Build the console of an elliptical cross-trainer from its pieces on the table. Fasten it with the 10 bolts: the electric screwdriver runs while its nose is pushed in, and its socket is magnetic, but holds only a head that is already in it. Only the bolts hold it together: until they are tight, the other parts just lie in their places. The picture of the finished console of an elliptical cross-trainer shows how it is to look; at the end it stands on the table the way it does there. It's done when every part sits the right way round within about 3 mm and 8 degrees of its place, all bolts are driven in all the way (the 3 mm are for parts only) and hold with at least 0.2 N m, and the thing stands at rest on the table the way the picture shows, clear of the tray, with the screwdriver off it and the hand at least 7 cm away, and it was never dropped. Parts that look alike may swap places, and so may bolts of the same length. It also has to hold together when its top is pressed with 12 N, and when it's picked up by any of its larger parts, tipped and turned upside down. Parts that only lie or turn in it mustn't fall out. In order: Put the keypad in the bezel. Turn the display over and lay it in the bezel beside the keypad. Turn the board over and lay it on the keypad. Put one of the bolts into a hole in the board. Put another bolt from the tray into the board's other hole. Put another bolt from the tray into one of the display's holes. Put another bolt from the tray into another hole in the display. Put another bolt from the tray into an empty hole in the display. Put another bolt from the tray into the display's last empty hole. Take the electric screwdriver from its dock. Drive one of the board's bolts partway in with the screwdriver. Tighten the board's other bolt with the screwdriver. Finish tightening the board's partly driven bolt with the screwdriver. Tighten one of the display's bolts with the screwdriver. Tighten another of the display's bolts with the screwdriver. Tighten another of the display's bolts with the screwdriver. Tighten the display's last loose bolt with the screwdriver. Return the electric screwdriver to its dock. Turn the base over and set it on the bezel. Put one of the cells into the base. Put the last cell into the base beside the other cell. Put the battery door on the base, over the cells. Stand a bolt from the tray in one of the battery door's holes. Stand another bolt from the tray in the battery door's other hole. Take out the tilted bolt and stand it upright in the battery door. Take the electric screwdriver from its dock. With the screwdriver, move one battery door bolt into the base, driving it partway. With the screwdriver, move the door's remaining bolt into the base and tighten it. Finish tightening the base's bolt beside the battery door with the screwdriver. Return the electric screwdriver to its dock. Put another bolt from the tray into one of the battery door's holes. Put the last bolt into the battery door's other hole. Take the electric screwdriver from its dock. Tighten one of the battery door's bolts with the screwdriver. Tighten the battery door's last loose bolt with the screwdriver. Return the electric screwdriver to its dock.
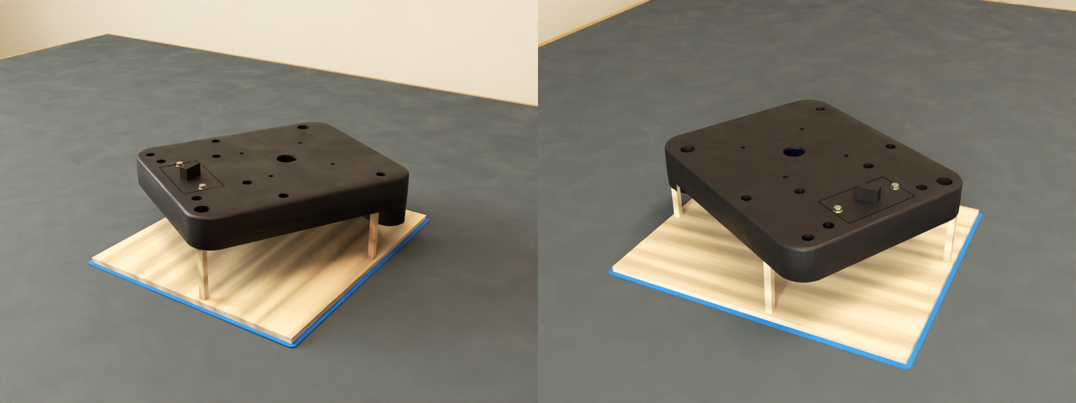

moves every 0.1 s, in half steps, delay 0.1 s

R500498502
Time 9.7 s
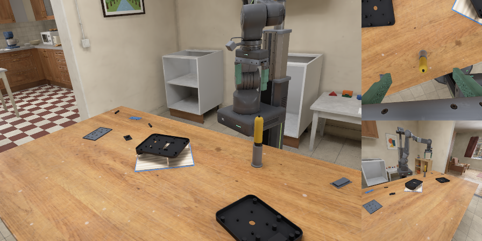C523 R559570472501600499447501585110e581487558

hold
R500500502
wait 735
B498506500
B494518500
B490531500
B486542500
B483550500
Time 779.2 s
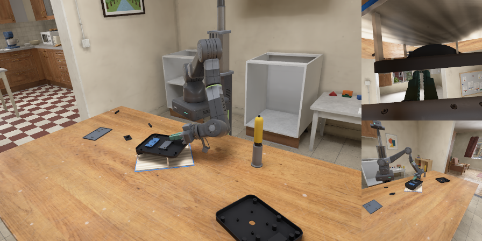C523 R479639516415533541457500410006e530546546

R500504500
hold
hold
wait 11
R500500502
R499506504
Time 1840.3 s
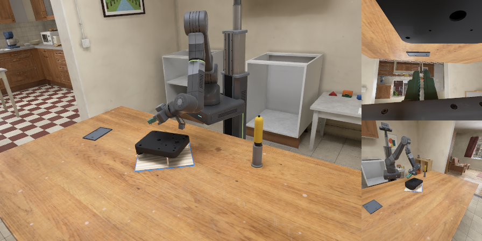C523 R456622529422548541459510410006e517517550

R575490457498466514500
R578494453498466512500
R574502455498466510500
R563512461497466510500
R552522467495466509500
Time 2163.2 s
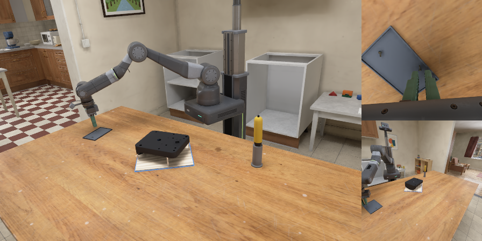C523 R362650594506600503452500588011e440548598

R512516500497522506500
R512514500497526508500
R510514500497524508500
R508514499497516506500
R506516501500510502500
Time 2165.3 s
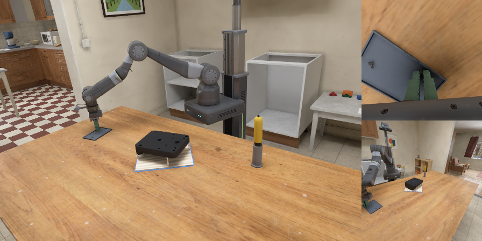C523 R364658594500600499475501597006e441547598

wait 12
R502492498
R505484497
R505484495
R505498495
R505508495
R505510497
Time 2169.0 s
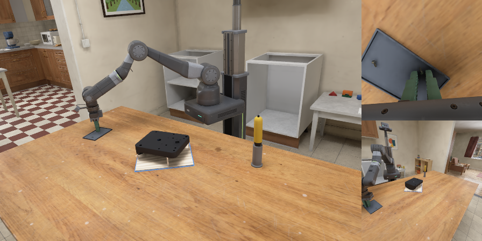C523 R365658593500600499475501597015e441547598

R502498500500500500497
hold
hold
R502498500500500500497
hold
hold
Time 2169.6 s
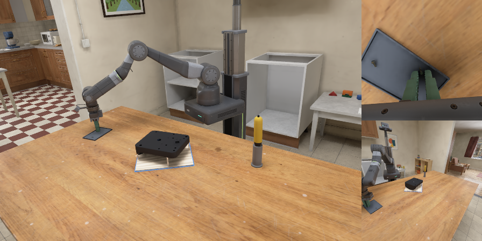C523 R365658593500600499475501597011e441547598

hold
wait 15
R502498498500496502500
R502498498499490504500
R502496500497482506500
R502496502497476508500
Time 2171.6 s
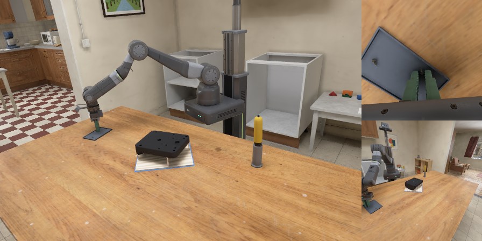C523 R365658593498600499470501595011e441546598

R502496502497476508500
R502496500497478508500
R502498500497482506500
R502502500499490504500
R502504500500496502500
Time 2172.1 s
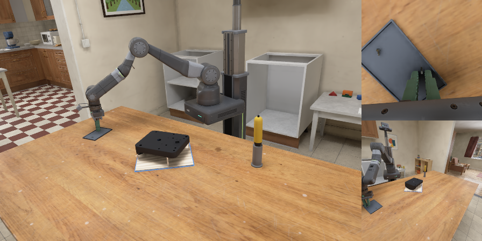C523 R365658593493600495452501587011e443543599

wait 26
R502498500
R502496500
hold
R502498502
R502500502
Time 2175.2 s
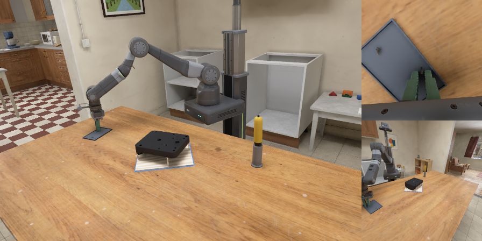C523 R365658593492600495451501587011e443543599

R502500500
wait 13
R504496499
hold
R502498500
R502500500
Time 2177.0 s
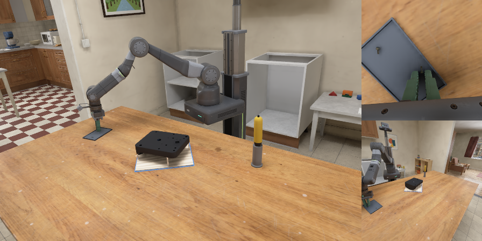C523 R365658594492600495451501587011e443542599

hold
hold
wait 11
R502498500500500500497
hold
hold
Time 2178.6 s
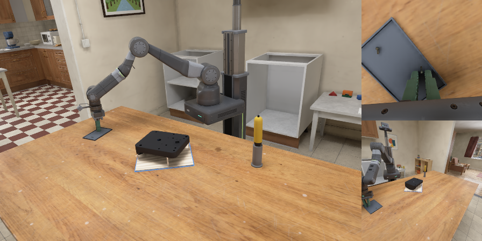C523 R365658594492600495451501587011e443543599

R502498498500500500497
hold
hold
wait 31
R504494501
R504486501
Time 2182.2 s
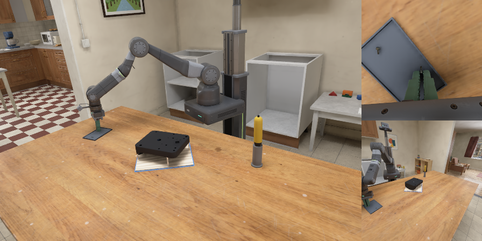C523 R365658594493600495451501587006e443543599

R502480498
R502476498498502498500
R511470494491506493500
R524462486482512485500
R540454474481516481500
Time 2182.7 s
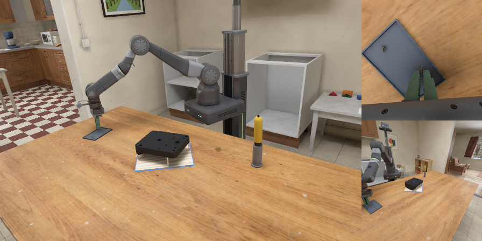C523 R366653593495600492453505588006e444540600

R550446463481516481500
R555448458479516479500
R557456458479518477500
R563466457480518475500
R572472454480520475500
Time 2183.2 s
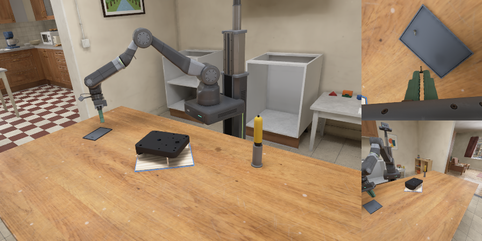C523 R379640584511596472470530591006e449531603

R576478451482520475500
R581486450482520473500
R577490447482520473500
R569490446484522473500
R571486448486522474500
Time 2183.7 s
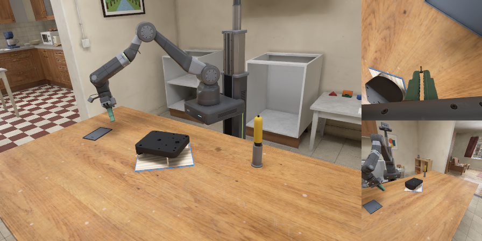C523 R399635570526584453498549587006e454524602

R578486451486522474500
R578488453486522472500
R574490453488522472500
R575492449488522472500
R575490447488522474500
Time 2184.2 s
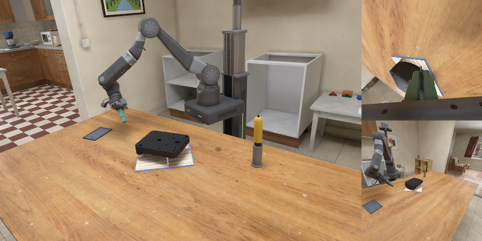C523 R419632557534570437529556577006e459519601

R575488449490522474500
R574490451492522472500
R574490451492522472500
R572492450492524472500
R574490451492524472500
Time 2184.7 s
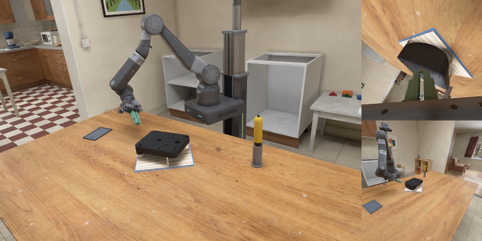C523 R439630542535554424559551563006e464516597

R575488447494524473500
R575488445494524473500
R573490444496524473500
R575490447496524473500
R581488448496524475500
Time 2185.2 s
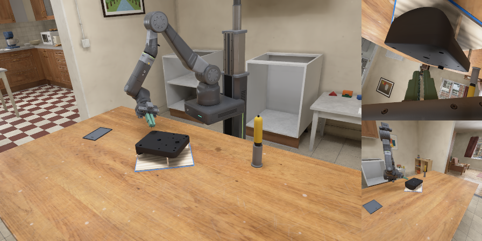C523 R459627527528542414583535543006e470513590

R583490448497524477500
R578492451498524475500
R567502458498524475500
R556512464498524475500
R547520471499522480500
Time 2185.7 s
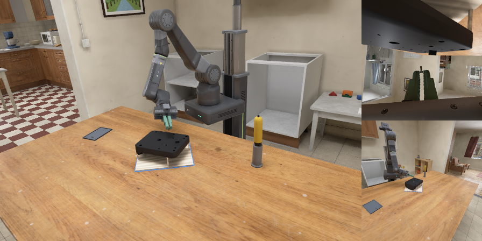C523 R480626513515535407597514521006e478512580

R540526476498518484500
R527524484500510490500
R513520494499504496500
R504510501
R502504502500500500500
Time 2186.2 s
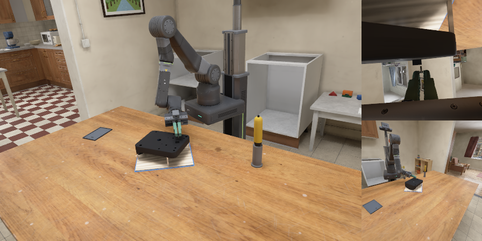C523 R488632507507533406600501507006e478519569

hold
R502498502
hold
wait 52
R506504503
R509508505
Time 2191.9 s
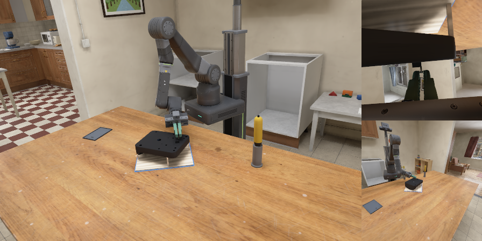C523 R488633507507533406600501507006e478520569

R509510505
R506508503
hold
R502500500
hold
hold
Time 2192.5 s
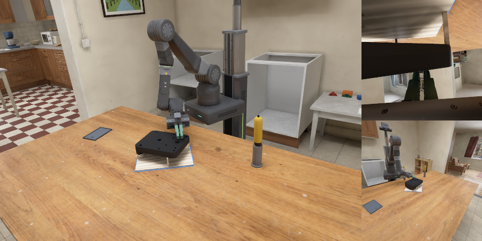C523 R490635508507533406600501507006e476522567

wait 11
R501502504
R501508504
R499506504
hold
hold
hold
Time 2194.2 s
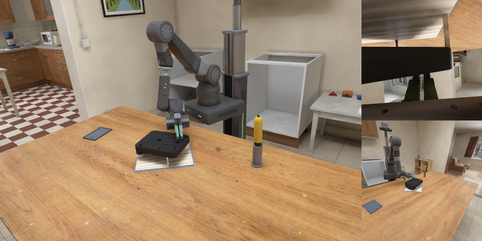C523 R490636508507532406600501507006e475524567

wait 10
R502500500
R502498500
R502500500
R502502500
hold
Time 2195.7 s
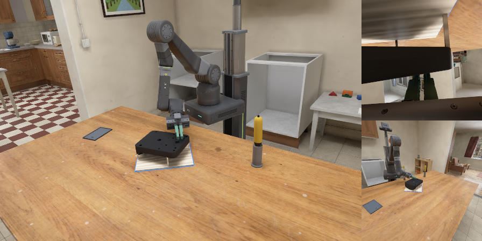C523 R490636508507532406600501507006e476523567

hold
hold
R504502501
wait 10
R504502501500500500511
hold
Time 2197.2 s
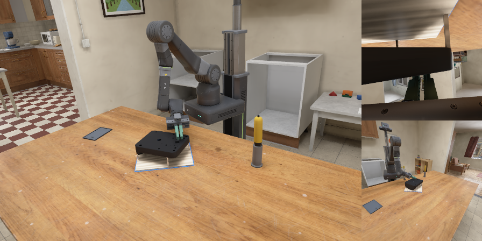C523 R490636508506532406600501507006e475524566

R502500500
hold
hold
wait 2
R500496502
hold
